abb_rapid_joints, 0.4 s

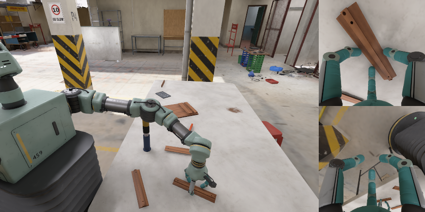R joints 125 62 -127 118 -107 94 84, 414 -342 170, 0 0 -100, -45 89 0, 39, tips 0 -28 146, 24 14 147, -24 14 146. L joints 85 19 -106 47 -107 88 -98, 647 207 10, 0 0 -100, -18 -98 0, 55, tips 0 37 142, 30 -18 142, -30 -17 142. Torso joints 298. Base. Camera 651 -326 702, -28 84 -47, 95 31 0
T_ROB_R: MoveAbsJ [124.8,62.0,-126.6,117.5,-106.8,93.6,84.0], vmax, fine, tool0;
T_ROB_R: g_MoveTo 39.5;
T_ROB_R: Set_thumb [0.0,-27.9,146.3];
T_ROB_R: Set_index [24.0,13.8,146.6];
T_ROB_R: Set_middle [-23.8,14.0,146.3];
T_ROB_L: MoveAbsJ [85.0,18.8,-106.4,47.4,-107.1,87.7,-98.0], vmax, fine, tool0;
T_ROB_L: g_MoveTo 54.9;
T_ROB_L: Set_thumb [0.0,36.9,142.1];
T_ROB_L: Set_index [30.0,-17.5,142.0];
T_ROB_L: Set_middle [-29.9,-17.4,142.1];
Set_torso [298.1];
Set_base [0.0,0.0,0.0];

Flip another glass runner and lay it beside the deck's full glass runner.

T_ROB_R: MoveAbsJ [124.7,61.8,-126.5,117.3,-106.7,93.6,84.0], vmax, fine, tool0;
T_ROB_R: g_MoveTo 39.6;
T_ROB_R: Set_thumb [0.0,-27.3,146.5];
T_ROB_R: Set_index [23.7,14.0,146.7];
T_ROB_R: Set_middle [-23.9,13.9,146.3];
T_ROB_L: MoveAbsJ [84.2,18.3,-106.5,46.3,-107.1,87.3,-98.4], vmax, fine, tool0;
T_ROB_L: g_MoveTo 50.7;
T_ROB_L: Set_thumb [0.0,34.7,140.2];
T_ROB_L: Set_index [28.8,-16.4,140.4];
T_ROB_L: Set_middle [-28.4,-16.1,140.0];
Set_base [0.0,-0.2,0.0];
